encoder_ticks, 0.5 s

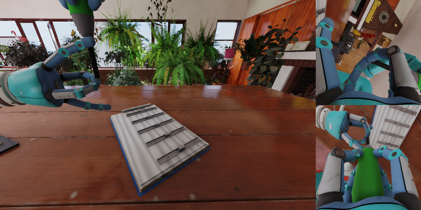R joints 112 31 -69 83 -70 100 12, 425 -12 323, 1 0 -100, -39 -92 0, 27, tips 0 -21 122, 20 0 122, 0 20 122, -21 0 122. L joints 49 43 -57 103 -29 28 -13, 427 -14 190, -1 -100 2, 97 0 25, 0, tips 0 5 111, 75 0 121, 0 -5 111, -75 0 122. Torso joints 377. Base. Head -24 25. Camera 162 -37 241, 83 -36 -42, -40 -92 0
3319,2399,1266,2995,1250,3182,2186,27,0,-21,122,20,0,122,0,20,122,-21,0,122,2611,2539,1404,3222,1720,2368,1900,0,0,5,111,75,0,121,0,-5,111,-75,0,122,377,0,0,2048,1778,2333

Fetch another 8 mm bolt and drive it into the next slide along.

3320,2399,1266,2995,1251,3183,2186,12,0,8,102,-20,6,88,2,-22,86,17,7,92,2613,2540,1405,3221,1721,2369,1902,0,0,-2,106,76,0,121,0,6,101,-76,0,122,377,0,0,2048,1776,2333
